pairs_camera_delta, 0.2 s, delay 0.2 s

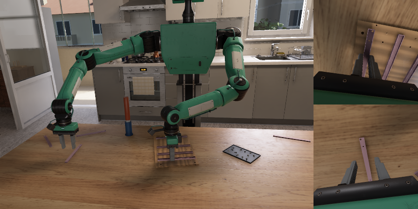R -439 207 1147, 4 95 32, -99 0 11, 42. L 71 243 1066, 5 95 32, -4 -32 95, 13. Base. Camera 606, -4 -95 -32

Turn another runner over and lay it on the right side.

R: position x=+0 y=+0 z=+1 rotation rx=-0.1 ry=-0.1 rz=+0.1 | L: position x=+0 y=+3 z=+1 rotation rx=-0.2 ry=-0.1 rz=+0.2 grip=-2 | base forward=+0 left=+0 turn_left=+0.0
